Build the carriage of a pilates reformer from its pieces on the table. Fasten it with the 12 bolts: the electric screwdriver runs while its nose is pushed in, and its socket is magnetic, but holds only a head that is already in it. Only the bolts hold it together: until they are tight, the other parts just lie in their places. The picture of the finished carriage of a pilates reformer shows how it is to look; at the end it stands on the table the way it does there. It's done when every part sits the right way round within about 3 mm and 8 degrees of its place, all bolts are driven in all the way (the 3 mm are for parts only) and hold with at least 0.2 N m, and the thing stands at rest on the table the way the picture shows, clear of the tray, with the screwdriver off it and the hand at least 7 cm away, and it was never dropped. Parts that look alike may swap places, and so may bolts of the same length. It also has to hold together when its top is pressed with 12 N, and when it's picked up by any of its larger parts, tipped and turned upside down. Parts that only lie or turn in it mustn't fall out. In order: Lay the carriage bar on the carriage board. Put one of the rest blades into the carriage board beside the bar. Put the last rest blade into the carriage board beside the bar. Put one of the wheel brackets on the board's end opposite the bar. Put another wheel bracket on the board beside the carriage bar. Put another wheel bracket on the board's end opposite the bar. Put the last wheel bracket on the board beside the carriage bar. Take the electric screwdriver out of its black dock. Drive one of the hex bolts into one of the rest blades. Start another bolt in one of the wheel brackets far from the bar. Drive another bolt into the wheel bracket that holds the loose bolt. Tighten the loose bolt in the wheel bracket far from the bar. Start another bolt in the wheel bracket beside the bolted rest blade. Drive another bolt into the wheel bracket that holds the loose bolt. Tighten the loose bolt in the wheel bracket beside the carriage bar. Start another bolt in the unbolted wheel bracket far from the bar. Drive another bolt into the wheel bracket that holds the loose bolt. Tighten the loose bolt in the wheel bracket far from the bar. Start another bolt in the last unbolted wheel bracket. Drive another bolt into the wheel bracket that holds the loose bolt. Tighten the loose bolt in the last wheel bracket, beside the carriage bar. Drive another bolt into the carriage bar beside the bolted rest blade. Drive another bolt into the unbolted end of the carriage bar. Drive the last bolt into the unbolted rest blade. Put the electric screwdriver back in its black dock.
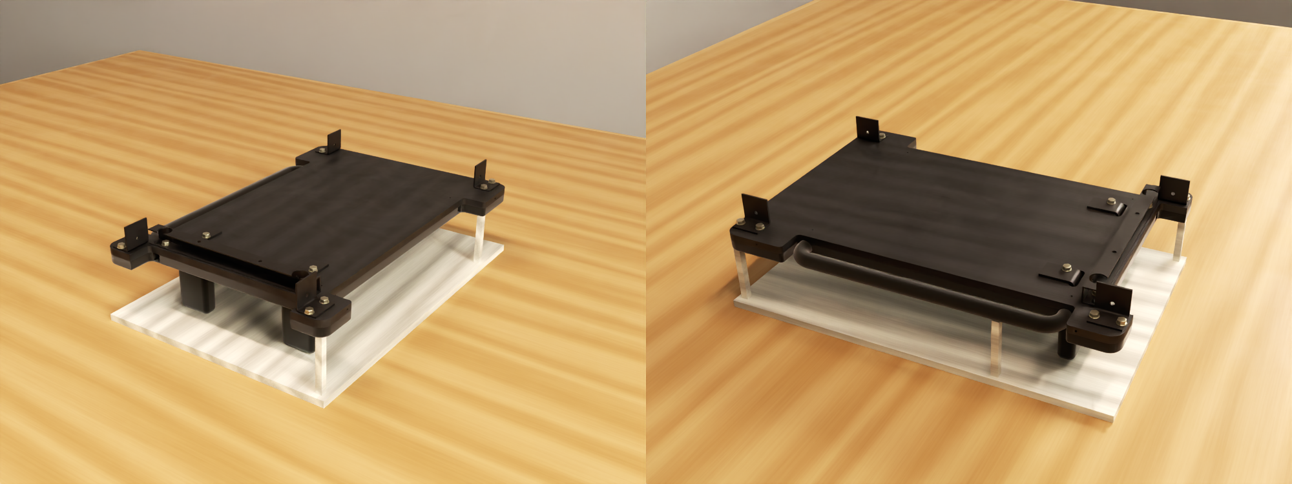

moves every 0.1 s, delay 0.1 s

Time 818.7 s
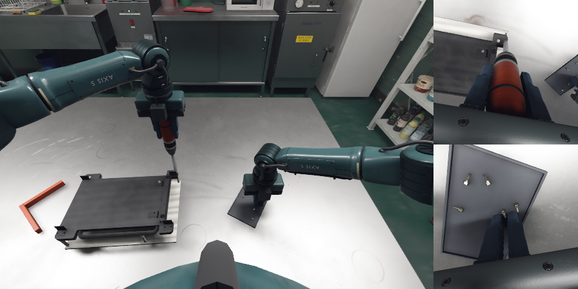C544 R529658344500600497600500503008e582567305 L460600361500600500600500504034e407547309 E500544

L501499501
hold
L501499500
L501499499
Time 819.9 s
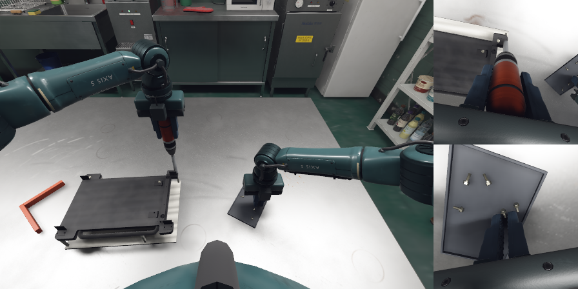C544 R529658344500600497600500503008e582567305 L460600361501600500600499504034e407547309 E500544

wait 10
R501501500 L500501500
R501499500 L500502500
R500498501 L500504500
R499498503 L500505499
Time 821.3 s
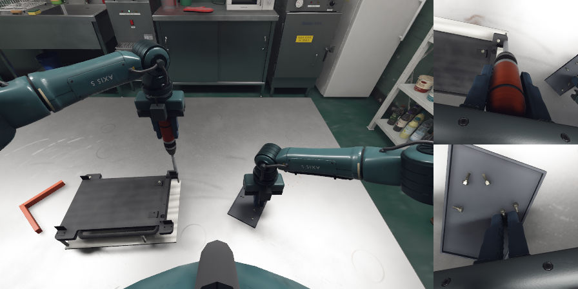C544 R529657344500600497600500503008e582567305 L460600361500600501600500504034e407547309 E500544

R499501503500499500500 L500505499
R500503502500499500497 L500506499
R500503500 L500506499
R500502500
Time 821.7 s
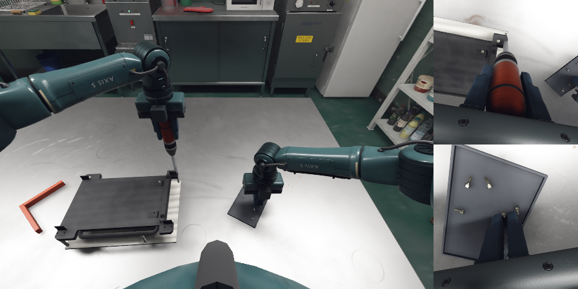C543 R529658345500600498600500504006e581567306 L460601361500600501600500504034e407547309 E500544

hold
hold
L500505500
hold
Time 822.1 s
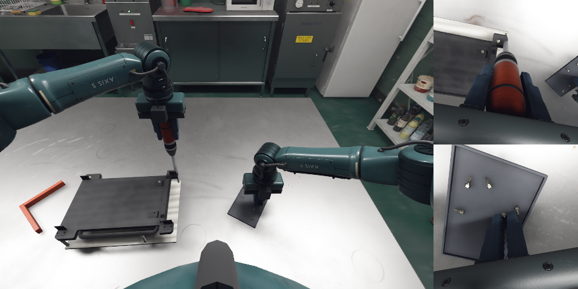C543 R529658345500600498600500504006e581567306 L460601361500600501600500504034e407547309 E500544

L500505500
hold
R500496500 L500505500
R500488500
